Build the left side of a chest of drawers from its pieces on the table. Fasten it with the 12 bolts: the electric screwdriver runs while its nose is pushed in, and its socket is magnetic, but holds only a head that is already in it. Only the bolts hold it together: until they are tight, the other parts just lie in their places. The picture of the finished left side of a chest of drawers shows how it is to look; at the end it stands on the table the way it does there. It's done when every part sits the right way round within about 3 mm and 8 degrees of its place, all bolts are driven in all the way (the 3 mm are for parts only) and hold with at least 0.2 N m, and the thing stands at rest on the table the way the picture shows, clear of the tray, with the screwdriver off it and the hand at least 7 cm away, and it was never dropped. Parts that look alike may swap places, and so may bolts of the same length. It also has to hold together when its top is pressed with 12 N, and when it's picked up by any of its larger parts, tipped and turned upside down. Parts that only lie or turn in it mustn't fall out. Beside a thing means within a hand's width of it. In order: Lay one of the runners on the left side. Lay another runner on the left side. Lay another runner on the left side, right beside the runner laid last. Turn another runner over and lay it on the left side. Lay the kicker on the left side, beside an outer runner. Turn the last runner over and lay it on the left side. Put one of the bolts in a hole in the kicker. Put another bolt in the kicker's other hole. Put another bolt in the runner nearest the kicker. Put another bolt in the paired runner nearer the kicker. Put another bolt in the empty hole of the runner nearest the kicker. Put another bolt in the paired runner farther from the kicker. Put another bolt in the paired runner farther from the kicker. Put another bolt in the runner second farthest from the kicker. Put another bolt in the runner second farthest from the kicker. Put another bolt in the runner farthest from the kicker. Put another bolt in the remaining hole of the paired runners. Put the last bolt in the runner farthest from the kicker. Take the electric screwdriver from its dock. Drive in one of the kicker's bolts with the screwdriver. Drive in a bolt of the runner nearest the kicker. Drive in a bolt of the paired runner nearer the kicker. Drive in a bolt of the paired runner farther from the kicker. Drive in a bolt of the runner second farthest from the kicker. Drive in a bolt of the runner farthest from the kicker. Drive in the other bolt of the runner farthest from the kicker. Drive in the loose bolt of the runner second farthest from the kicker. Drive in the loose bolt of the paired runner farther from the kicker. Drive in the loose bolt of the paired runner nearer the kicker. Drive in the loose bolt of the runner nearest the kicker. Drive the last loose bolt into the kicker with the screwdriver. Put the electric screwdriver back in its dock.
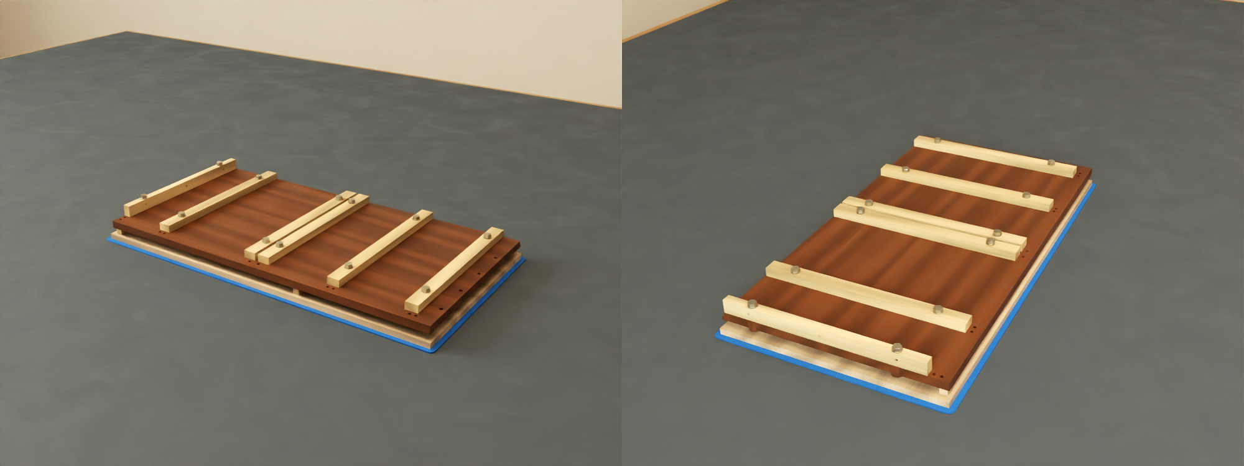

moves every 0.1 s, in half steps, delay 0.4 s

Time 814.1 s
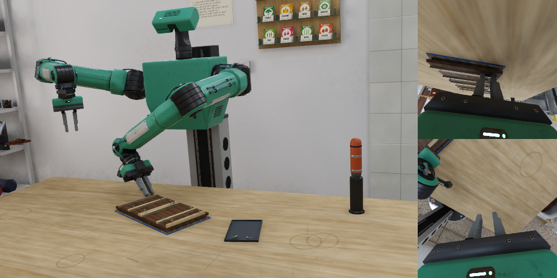C511 R362566678501600500406501466025e318507759 L437624641544574449576500565013e482538625

hold
hold
hold
hold
hold
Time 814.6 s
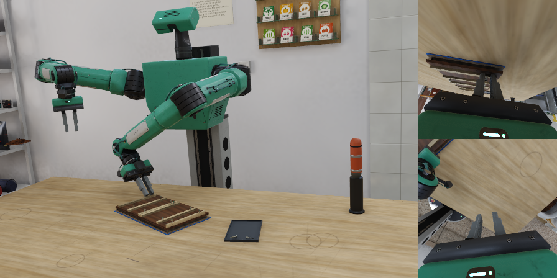C511 R362566678501600500406501466025e318507759 L437624641544574449576500565014e482538625

hold
hold
hold
hold
hold
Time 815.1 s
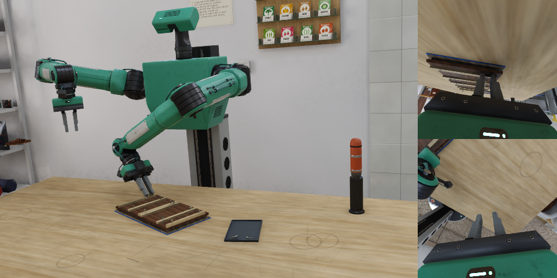C511 R362566678501600500406501466025e318507759 L437624641544574449576500565014e482538625

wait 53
L503496501
L502482504500498500500
L503468501504496503500
L522462481511492508500
L544462459516486515500
L559472443519482520500
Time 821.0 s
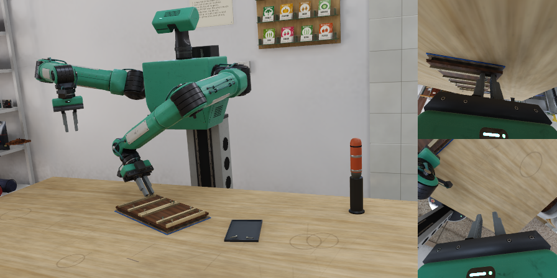C511 R362566678501600500406501466025e318507759 L437624641544574449576500565014e482538625

L562482435519482522500e625480464
Re501502497 L561490433520482524500
L559494434520480524500e629496482
L561496433518480524500
L560494431518480527500
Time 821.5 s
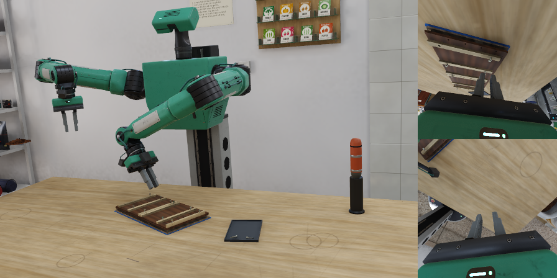C511 R362566677501600500406501466025e318507759 L445615633540583462569500572014e500532618

L561500433518480527500
L561498433515480526500
L561500433513480527500
L559502434514480529500
L559502434512482530500e582512527
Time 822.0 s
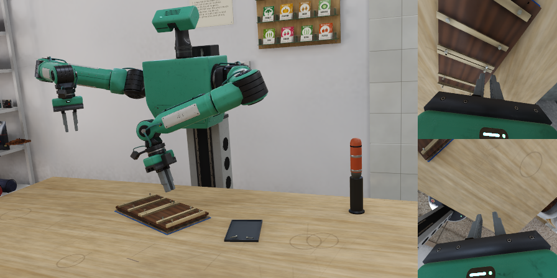C511 R362566678501600500406501466025e318507760 L461614614524596485554499584014e536531614

L556504433509482529500
L555502429509480529500
L555502429508480530500
L555504429506480530500
L555506429506480530500
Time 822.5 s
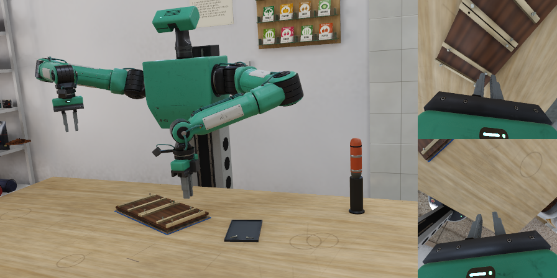C511 R362566677501600500406501466025e318507760 L477614595498600502538499593014e564534620

L554508427506480530500e527520518
L554510427504480531500
L554512427502480532500
L554516427501482530500
L550520429501482529500
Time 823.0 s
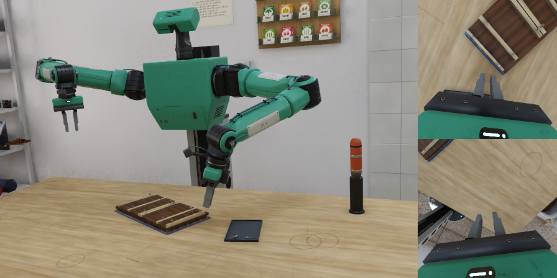C511 R362566677501600500406501466025e318507760 L492616574469595506519500598014e580540628

L544522439500482527500e486534498
L528524457498488519500
L514522478498494510500
L504514494
hold
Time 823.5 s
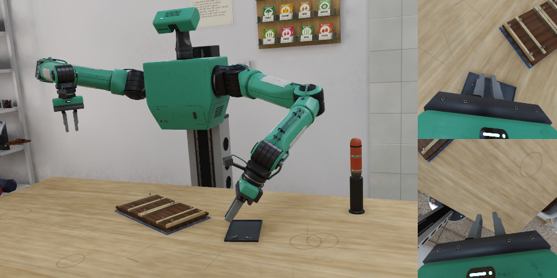C511 R362566677501600500406501466025e318507760 L506620555444583502503499600014e583548631

hold
hold
hold
hold
hold
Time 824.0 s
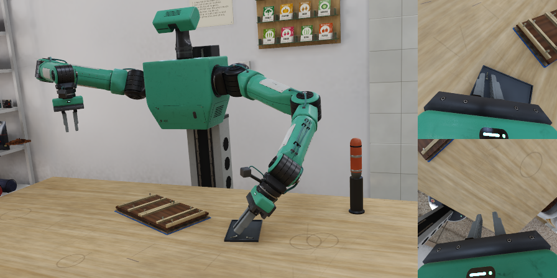C511 R362566677501600501406501466025e318507759 L511625547434575497495500600014e580553631

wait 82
L494504501498502501500
L487512502499506503500
L487514502
L494510501500502500500
hold
hold
L501498502500500500487
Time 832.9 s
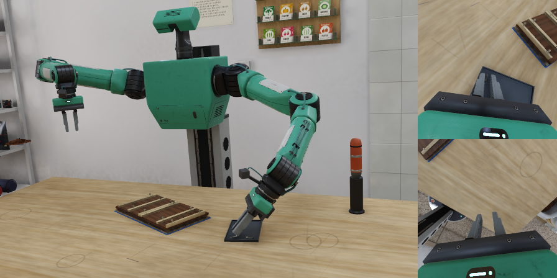C511 R362566677501600500406501466025e318507759 L510627547434575498498500600014e578554630

hold
L499498503
hold
hold
hold
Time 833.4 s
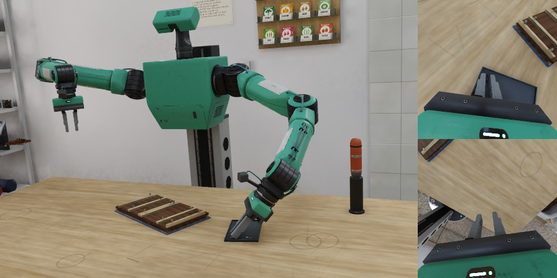C511 R362566677501600500406501466025e318507759 L509628547434575499499500600010e577555629

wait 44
L499494503
L497480504499496498500
L492466506499492494500
L484464512501484488500
L478470515503476483500
L473476518503472483500e510458497
L474480519505470482500
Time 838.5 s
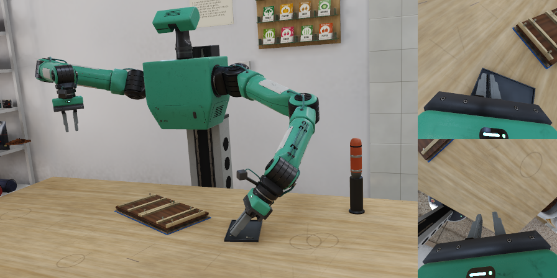C511 R362566677501600501406501466025e318507759 L508627547434575498497500600007e578554630

L474484519506470481500
L474488519506472481500
L475490521507472483500
L475490521509470482500
L475490521510470484500
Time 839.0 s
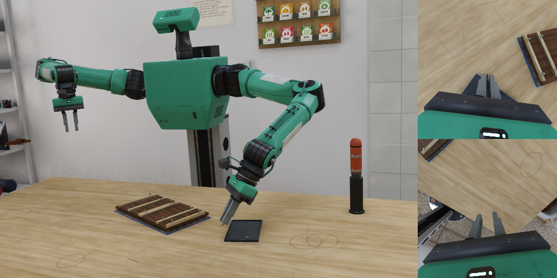C511 R362566677501600501406501466025e318507759 L502619551450585486472499596007e583544630

L473492522510470484500
L474494524510470484500e460478477
L476492523513470485500
L474492524514470487500
L474494524514470487500
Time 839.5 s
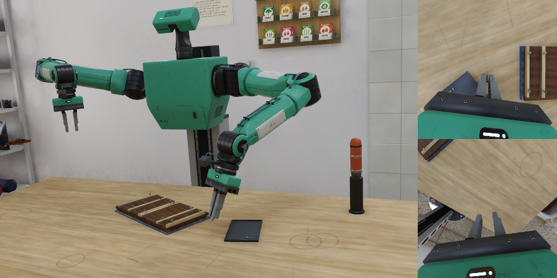C511 R362566677501600500406501466025e318507759 L495617556469593482446499584007e578537627

L474494524515470486500
L474494524516470488500
L473496526515472490500
L473496526516472492500e452494483
L470494526518470491500
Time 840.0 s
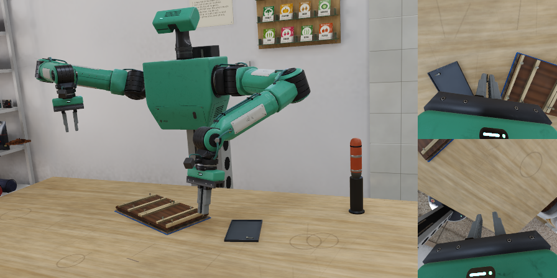C511 R362566677501600500406501466025e318507759 L487616562487598487424499565007e568532622

L470494526518470491500
L471498527517472494500
L471496527518472496500
L471496527518470496500
L471496527518470496500
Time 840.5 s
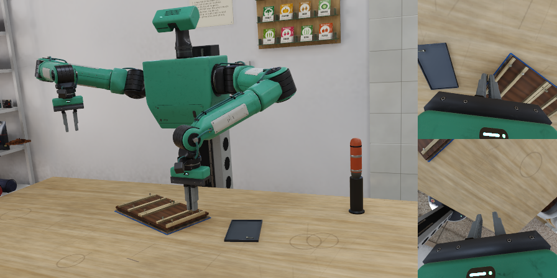C511 R362566677501600500406501466025e318506759 L480615568498600500410498543007e556530617

L469498528519472498500
L467496527520472499500e466510494
L468496526521470501500
L468496526519470502500
L468498526519472502500
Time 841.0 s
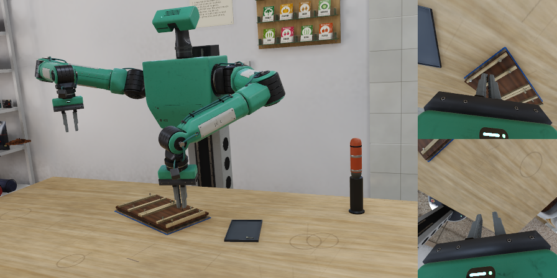C511 R362566677501600500406501466025e318507759 L471614576501598519401498513007e546532615

L467500525520472504500
L465500524518470505500
L466502526518470505500e488516499
Re499494494 L467500525519470506500
L467500523518470509500e496520502
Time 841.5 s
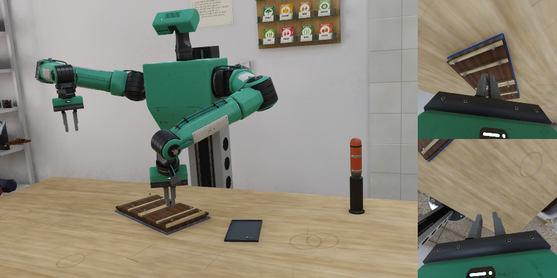C511 R362566677501600500406501466025e318508760 L462614583494594535401498488007e540536614

L467502523516470510500
L467510525516472510500
L464508522516472510500
L466512521516472510500
L474516515512478510500
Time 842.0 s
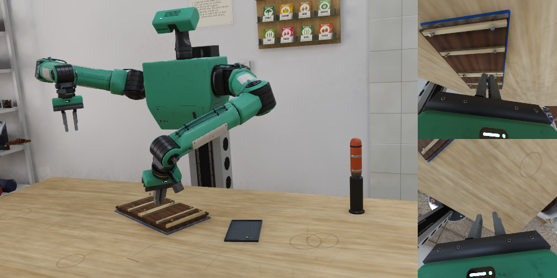C511 R362566677501600500406501466025e318507760 L452614589477585547409497459007e539540614

L486518511505486506500
L495510507502494504500
hold
hold
hold
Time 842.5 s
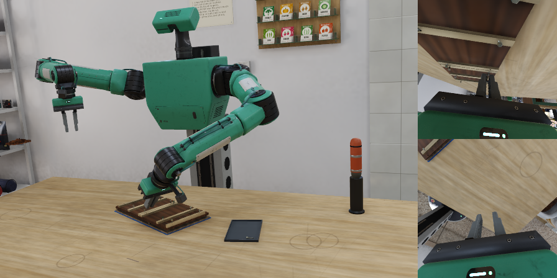C511 R362566677501600500406501466025e318507760 L443618594457575550422498437007e541548616

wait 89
L499502498499500498500
L497506495496498497500
L496508495
L499506498
L501504502
L501504502
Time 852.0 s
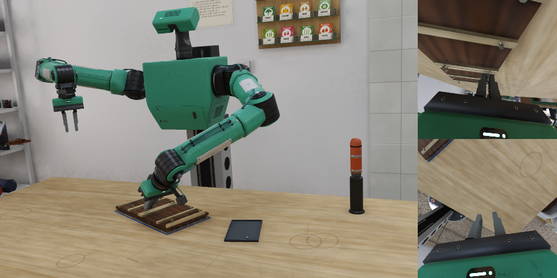C511 R362566677501600500406501466025e318507760 L442620595455575549424497435007e541549616

hold
hold
hold
hold
hold
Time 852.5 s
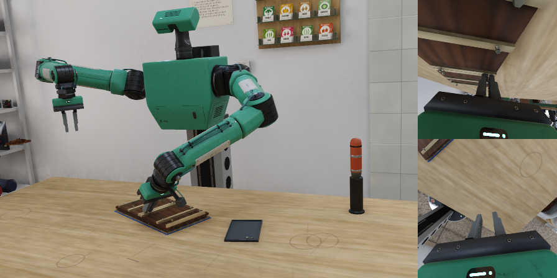C511 R362566677501600500406501466025e318507760 L441622594456576548424497435007e540550616

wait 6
L503500501
L503504501
L503506501
L503504501
L503502501
hold
L501500502500500500515
L501498502500500500507
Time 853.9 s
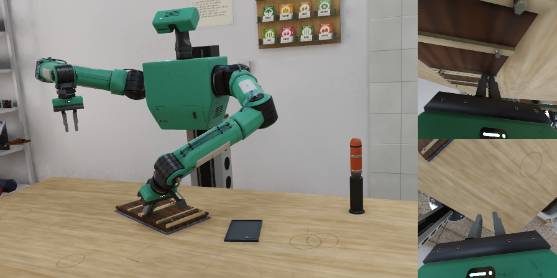C511 R362566677501600500406501466025e318507760 L442624594455576548424497435007e540551616

L501498502
hold
hold
hold
hold
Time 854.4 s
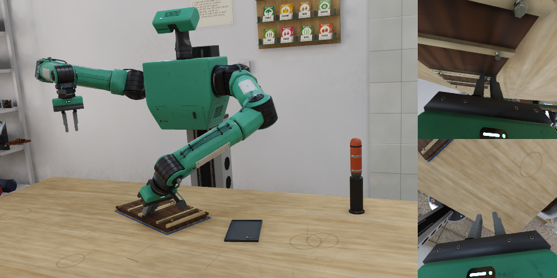C511 R362566677501600500406501466025e318507760 L442624594455576548424497434014e540551616

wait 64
L503494501
L505480497
L514466491496498497500
L528460480489494492500e520458495
L542462471484490485500
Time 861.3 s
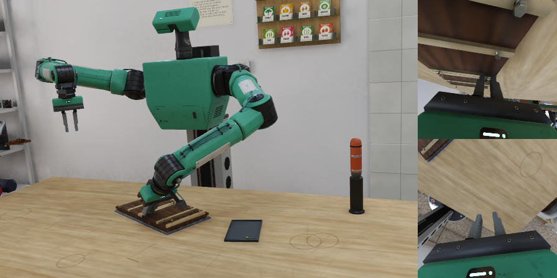C511 R362566677501600500406501466025e318507760 L442624594456576548424497435014e540551616

L550470465480486481500
L553482463478484477500
L555490462480484476500
L557494461482486476500e510460502
Re500498496 L555496462482486476500
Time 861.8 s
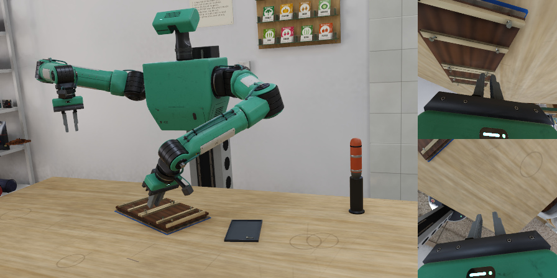C511 R362566678501600501406501466025e318508760 L447616589458581540427497431014e545543615

L555496462482484476500e503466501
L558500463481484474500
L555494462481484474500
L559502465484484472500
L558500463485486474500e484478499
